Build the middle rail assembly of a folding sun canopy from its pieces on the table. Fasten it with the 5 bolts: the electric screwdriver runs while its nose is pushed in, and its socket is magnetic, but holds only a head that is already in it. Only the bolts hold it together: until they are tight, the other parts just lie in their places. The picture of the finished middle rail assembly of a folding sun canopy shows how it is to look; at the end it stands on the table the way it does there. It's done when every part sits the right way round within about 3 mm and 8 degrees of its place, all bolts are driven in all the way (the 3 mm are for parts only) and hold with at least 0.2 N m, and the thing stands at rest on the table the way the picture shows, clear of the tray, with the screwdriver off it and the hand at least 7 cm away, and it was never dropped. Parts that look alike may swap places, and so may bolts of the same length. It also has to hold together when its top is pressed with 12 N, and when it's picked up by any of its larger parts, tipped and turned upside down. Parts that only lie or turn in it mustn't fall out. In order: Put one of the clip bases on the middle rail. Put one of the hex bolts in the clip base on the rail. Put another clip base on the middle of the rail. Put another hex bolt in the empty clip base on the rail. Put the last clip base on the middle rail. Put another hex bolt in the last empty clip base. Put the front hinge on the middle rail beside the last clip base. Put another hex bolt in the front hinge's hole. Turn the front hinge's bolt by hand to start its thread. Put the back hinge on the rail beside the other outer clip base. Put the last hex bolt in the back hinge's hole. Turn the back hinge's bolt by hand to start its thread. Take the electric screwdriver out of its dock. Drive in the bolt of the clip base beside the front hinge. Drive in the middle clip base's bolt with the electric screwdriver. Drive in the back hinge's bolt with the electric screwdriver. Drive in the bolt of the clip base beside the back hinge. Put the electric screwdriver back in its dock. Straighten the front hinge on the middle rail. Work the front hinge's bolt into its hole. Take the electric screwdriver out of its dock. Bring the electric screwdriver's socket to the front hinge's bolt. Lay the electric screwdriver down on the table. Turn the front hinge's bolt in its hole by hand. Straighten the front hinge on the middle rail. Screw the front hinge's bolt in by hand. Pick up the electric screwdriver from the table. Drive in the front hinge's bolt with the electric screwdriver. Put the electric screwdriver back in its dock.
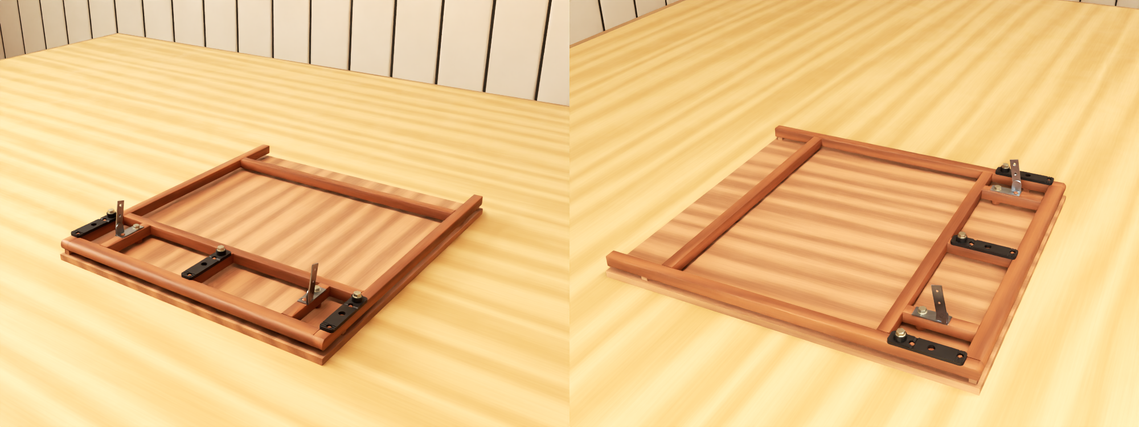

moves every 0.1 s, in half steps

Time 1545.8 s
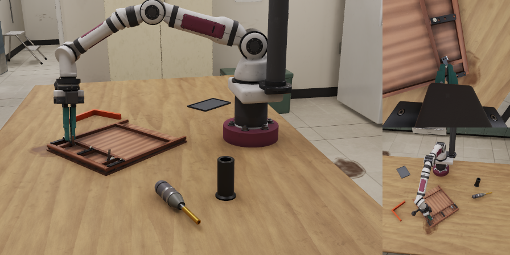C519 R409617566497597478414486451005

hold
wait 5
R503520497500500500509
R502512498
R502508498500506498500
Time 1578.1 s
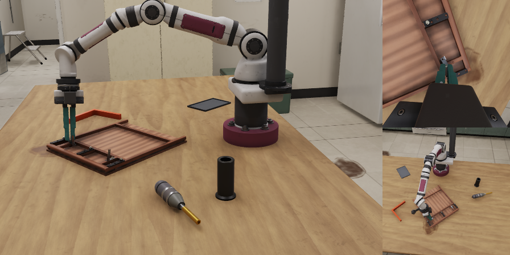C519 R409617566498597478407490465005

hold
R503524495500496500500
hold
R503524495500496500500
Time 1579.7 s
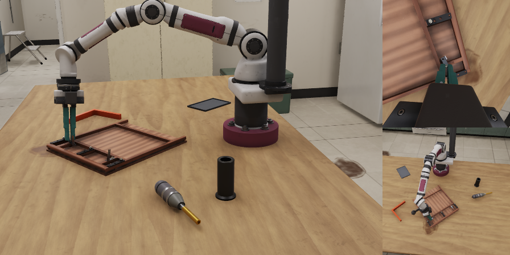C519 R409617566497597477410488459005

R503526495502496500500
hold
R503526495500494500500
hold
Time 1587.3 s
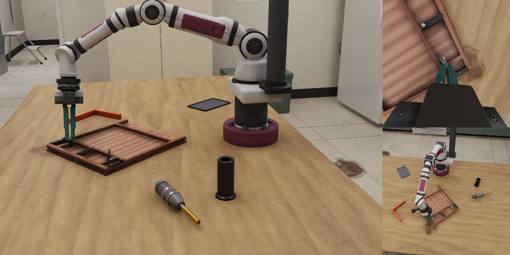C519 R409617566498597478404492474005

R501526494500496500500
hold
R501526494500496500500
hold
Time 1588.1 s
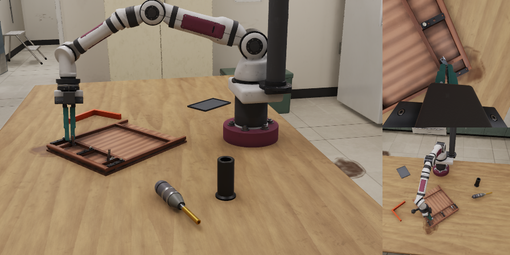C519 R409617566498597478405491471005

hold
R501526496502496502500
hold
R501526496502496500500
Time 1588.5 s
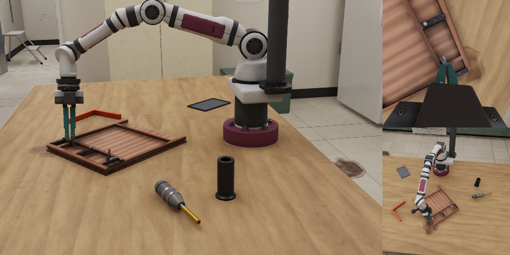C519 R409617566497597478405490470005

hold
R501526496502496500500
hold
R501526496500496500500
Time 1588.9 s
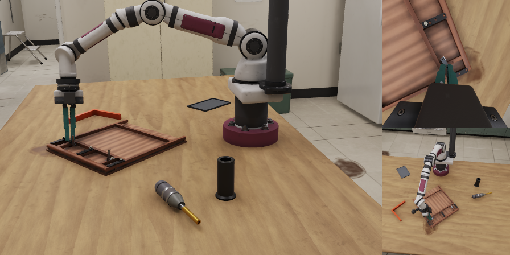C519 R409617566498597478406491468005

R501526496500496500500
R501526496502496502500
R501524496502496502500
R501524496502496500500
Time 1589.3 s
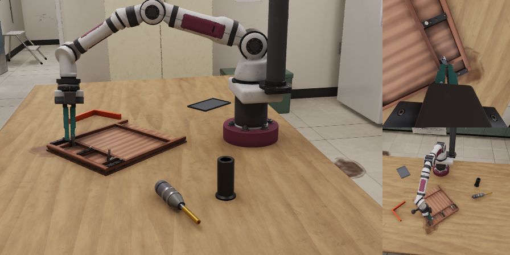C519 R409617566497597477406490467005

hold
R501524496500496500500
hold
R501524496502496500500
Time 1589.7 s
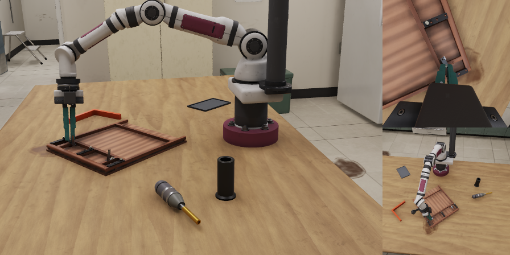C519 R409617566498597477407490466005

R501524496502496500500
R501524496502496502500
R501524496500496502500
R501524496500494500500
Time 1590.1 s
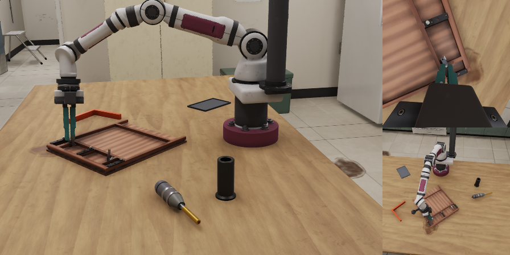C519 R409617566497597477407489464005

hold
R501524494502496500500
hold
R501524496502496502500
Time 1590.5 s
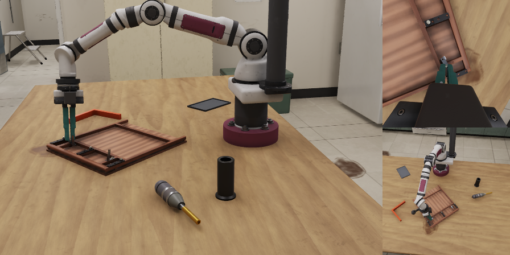C519 R409617566498598478408490463005

hold
R501524496500496500500
R501524496500496500500
R501524496502496500500
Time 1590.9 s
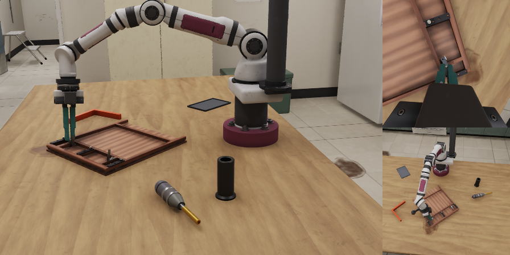C519 R409617566498597477408489461005

R501524496502496500500
hold
R501526496500496502500
R501526496500494502500
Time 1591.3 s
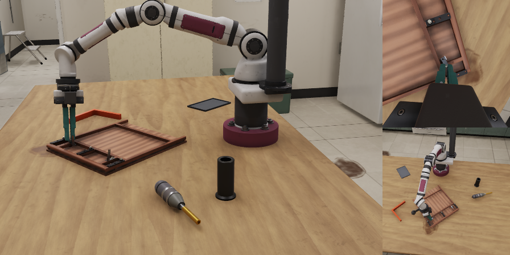C519 R409617566498597477409489460005

hold
R501526496502496500500
R501524496502496500500
hold
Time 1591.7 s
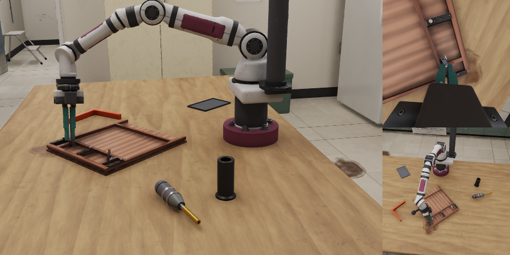C519 R409617566498597477410488458005

R501524496502496500500
hold
hold
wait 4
R503524497500498500509
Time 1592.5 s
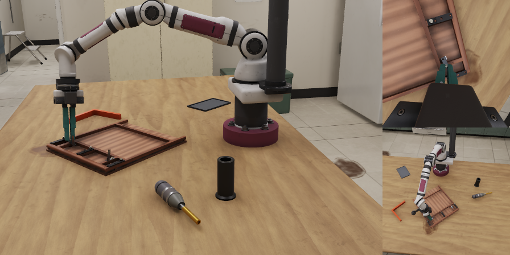C519 R409617566498597478410488457005

R502518498
R502510500500502500500
R504508501502528492500
R504508501501558486500
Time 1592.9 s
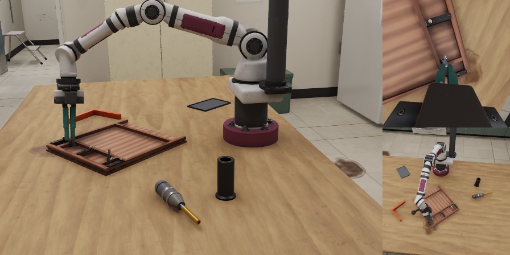C519 R409617566497597478407489464005

R504510501499550487500
R504510499499522494509
hold
hold
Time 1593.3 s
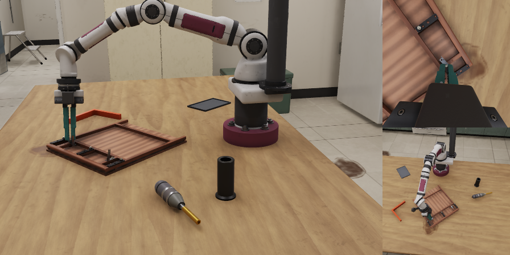C519 R409617566497597478401494485006

hold
R502508498500500498490
hold
hold
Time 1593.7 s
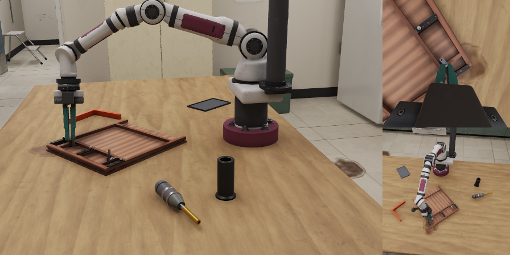C519 R409617566497597478401494485005

hold
R502510498
R502512498
R503514497
R503518497
R503520497
R503524495
R503526495
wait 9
R503526495500498500500
hold
R503524495500498498500
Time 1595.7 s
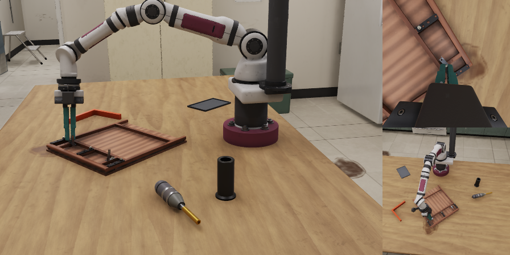C519 R409617566497597478401493484005

R501524494500498498500
hold
R501524494500498500500
R501524494502496500500
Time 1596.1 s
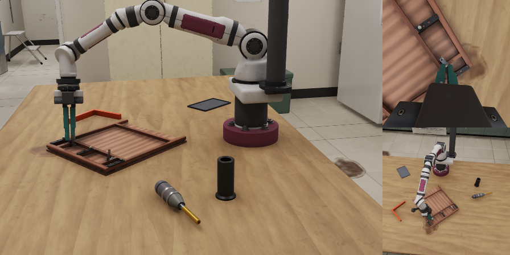C519 R409617566498597478402494483005

hold
R501524494500498500500
R501524494500498500500
hold
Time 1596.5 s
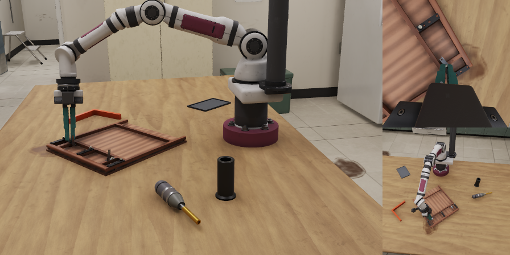C519 R409617566498597478402494481005

R503526495500496500500
hold
R503526495500498500500
R503526495500498500500
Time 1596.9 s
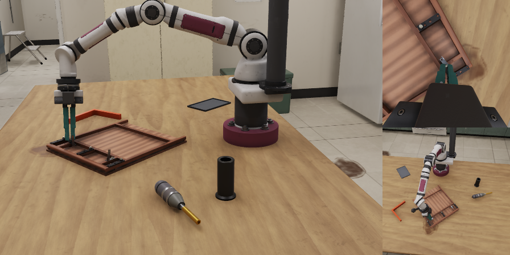C519 R409617566498597478402493480005

hold
R501526494502496500500
hold
hold
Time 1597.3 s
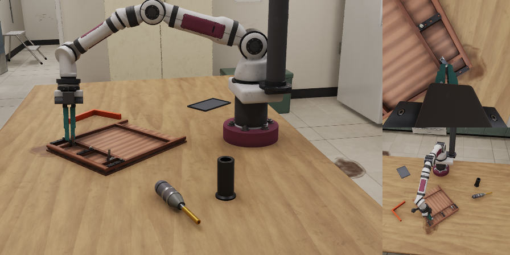C519 R409617566497598478403493478005

R501526494500498500500
hold
R501526494500496500500
hold
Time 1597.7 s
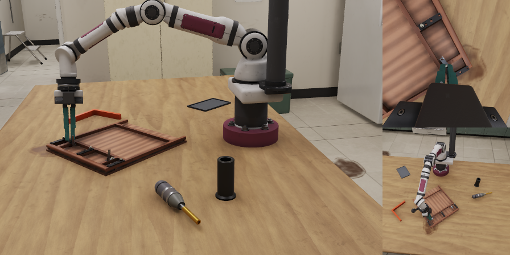C519 R409617566498597478403492477005

hold
R501526494500498500500
R501526494502496500500
hold
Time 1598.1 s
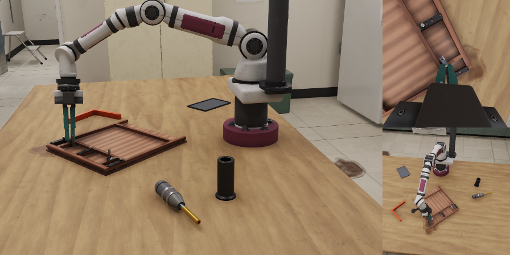C519 R409617566498597478403492476005

hold
R503526495500498500500
R503526495500496500500
R503526495500496500500
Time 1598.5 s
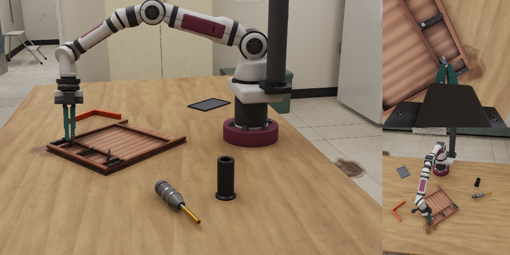C519 R409617566498597478404492474005

hold
R503526495500496500500
hold
hold
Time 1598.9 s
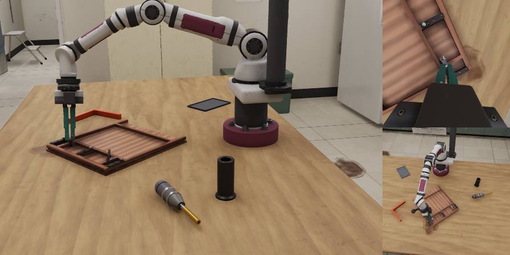C519 R409617566497597477404491473005

R503526495502496500500
hold
hold
R503526495500496498500
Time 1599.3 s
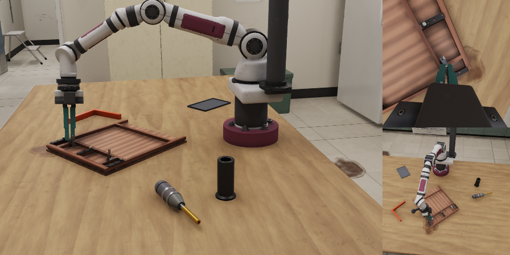C519 R409617566497597478405491471005

hold
R503526495500496500500
hold
hold
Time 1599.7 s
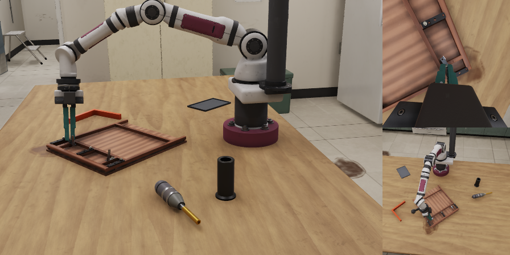C519 R409617566497597477405490470005

R503526495502496500500
hold
hold
R503526495500496498500
